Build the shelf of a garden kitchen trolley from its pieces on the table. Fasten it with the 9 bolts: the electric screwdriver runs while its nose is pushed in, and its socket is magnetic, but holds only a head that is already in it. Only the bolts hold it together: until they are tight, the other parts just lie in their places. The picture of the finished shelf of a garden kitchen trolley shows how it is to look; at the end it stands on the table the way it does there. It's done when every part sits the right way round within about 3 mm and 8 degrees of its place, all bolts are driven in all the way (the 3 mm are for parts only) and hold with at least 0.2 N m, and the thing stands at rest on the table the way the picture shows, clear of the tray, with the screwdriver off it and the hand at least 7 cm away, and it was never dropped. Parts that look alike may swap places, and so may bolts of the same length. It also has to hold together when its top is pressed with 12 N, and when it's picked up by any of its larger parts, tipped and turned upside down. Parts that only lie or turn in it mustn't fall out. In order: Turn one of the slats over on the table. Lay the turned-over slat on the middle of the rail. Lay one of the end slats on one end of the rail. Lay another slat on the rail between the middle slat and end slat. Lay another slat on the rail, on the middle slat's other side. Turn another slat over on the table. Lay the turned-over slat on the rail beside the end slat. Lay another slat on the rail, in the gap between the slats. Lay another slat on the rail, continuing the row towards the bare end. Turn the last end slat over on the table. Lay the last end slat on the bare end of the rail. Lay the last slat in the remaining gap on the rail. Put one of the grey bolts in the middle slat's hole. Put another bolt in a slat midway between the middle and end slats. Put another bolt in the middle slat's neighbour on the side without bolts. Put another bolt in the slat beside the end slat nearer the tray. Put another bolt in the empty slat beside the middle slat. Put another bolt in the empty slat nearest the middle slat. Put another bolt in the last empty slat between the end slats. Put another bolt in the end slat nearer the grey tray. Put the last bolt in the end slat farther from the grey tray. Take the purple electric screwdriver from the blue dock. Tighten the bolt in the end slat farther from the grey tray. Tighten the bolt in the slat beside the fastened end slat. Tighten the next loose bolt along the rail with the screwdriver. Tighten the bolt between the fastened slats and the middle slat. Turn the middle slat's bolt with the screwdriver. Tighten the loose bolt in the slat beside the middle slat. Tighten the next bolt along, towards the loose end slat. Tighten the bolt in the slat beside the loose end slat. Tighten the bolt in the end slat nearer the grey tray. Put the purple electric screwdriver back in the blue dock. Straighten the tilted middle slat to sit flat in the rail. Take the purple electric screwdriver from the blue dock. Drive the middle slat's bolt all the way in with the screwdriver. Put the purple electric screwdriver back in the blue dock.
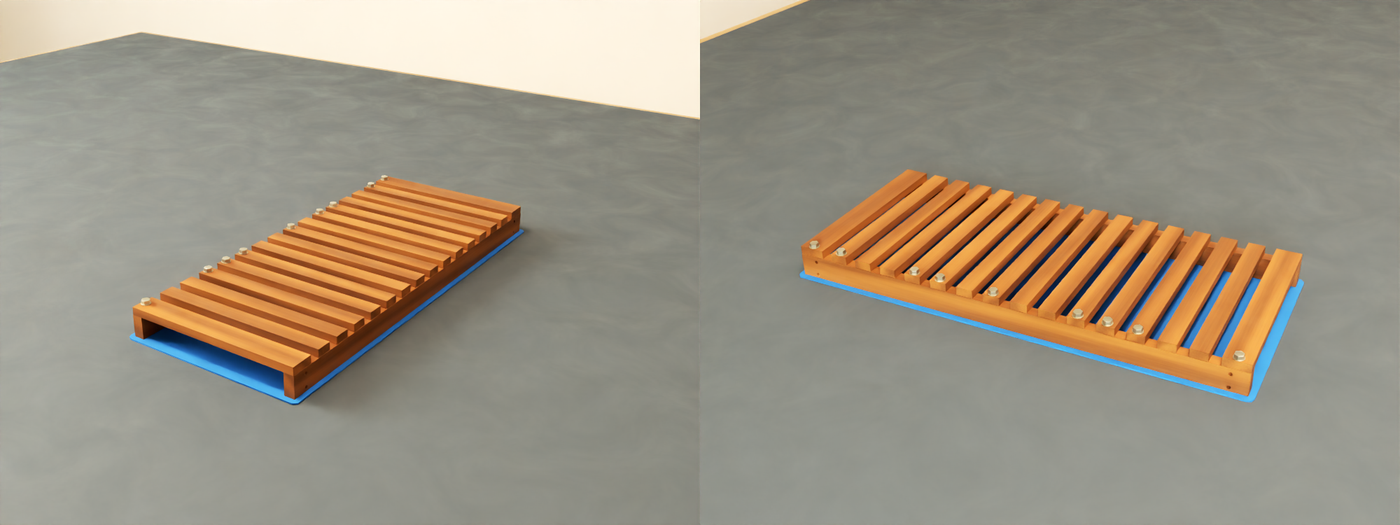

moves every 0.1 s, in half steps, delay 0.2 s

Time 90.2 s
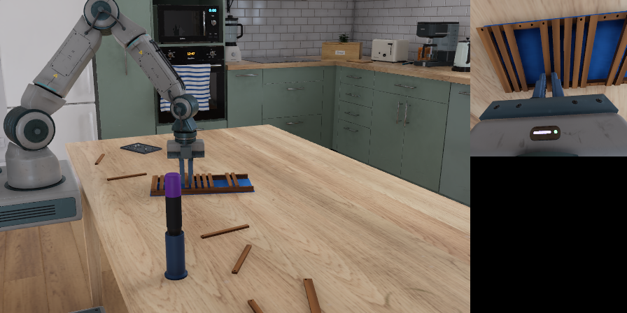C515 R464621616501600499599499512011e405498626

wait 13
R500500500500500500505
R500500500500500500504
hold
hold
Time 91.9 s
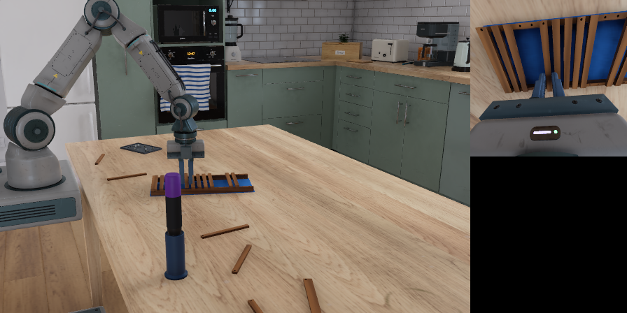C515 R464621616501600499599499512015e405498627

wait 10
R500496500
R500492500
hold
hold
R500500500500500500491
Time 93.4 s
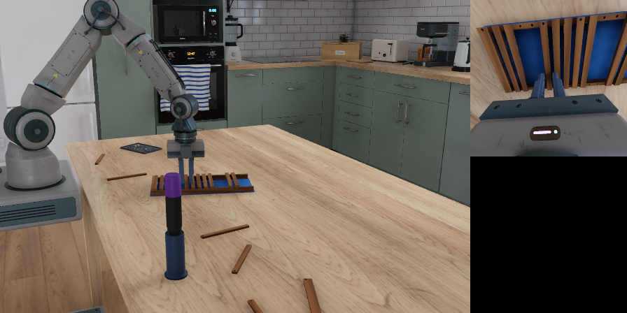C515 R464620616501600499599499512015e404497626

hold
hold
R500502500
R500506500
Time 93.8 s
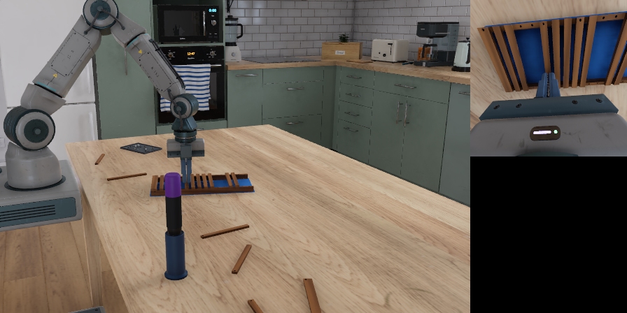C515 R464620616501600499599499512002e404497626

R500510500
R500512500
R500508500
hold
